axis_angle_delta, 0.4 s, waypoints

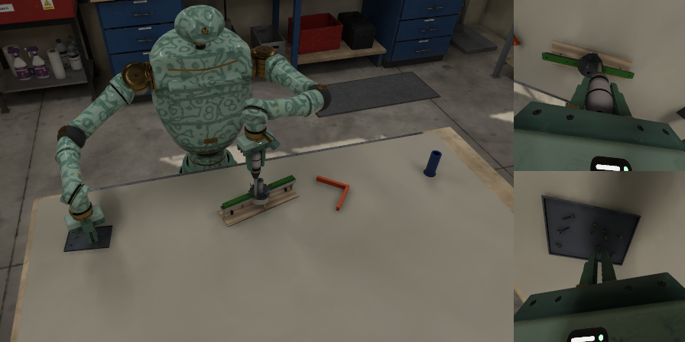R 515 -477 31, 0 -1 -100, -26 97 -1, 9. L 504 95 218, 0 0 -100, 26 -97 0, 36. Base. Camera 1556 -194 1159, -72 20 -66, 27 96 0

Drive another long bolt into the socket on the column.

right position: -0.1 0.0 -1.0; rotation: 0.00 0.01 -1.00 2.2; gripper: 1.0
left position: 0.1 0.0 -0.3; rotation: -0.88 -0.47 0.09 0.2; gripper: 2.6
base: 0.0 -0.1 0.0
